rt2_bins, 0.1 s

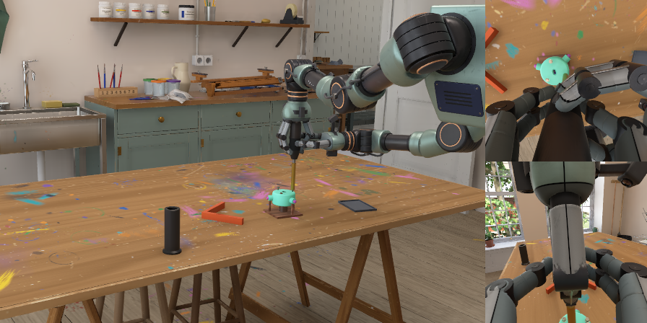R 656 58 222, 31 95 1, 95 -31 0, 29, tips 0 -21 145, 12 24 146, -12 24 146. L 660 61 201, 1 -1 -100, -28 -96 0, 23, tips 0 20 145, 12 -20 146, -12 -20 146. Base. Camera -747 1258 553, 80 -57 -21, -58 -82 3

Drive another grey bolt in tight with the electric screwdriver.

0 128 128 128 128 128 128 227 128 128 128 128 128 128 128 128 128 128 128 128 128 128 128 237 128 128 128 128 128 128 128 128 128 128 128 128
